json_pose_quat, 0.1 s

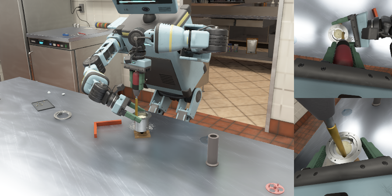R 484 210 94, -44 75 -49, 86 50 0, 90. L 489 201 230, 3 -5 -100, 1 -100 5, 36. Base. Camera 1447 1013 630, -74 -58 -34, -61 79 -3
{"right": {"position": [0.484, 0.210, 0.094], "rotation": [0.437, -0.431, -0.749, -0.250], "gripper": 0.090}, "left": {"position": [0.489, 0.201, 0.230], "rotation": [0.026, 1.000, 0.003, 0.016], "gripper": 0.036}, "base": [0.000, 0.000, 0.000]}

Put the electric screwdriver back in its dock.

{"right": {"position": [0.483, 0.209, 0.091], "rotation": [0.435, -0.430, -0.751, -0.248], "gripper": 0.078}, "left": {"position": [0.488, 0.201, 0.234], "rotation": [0.026, 1.000, 0.003, 0.017], "gripper": 0.026}}
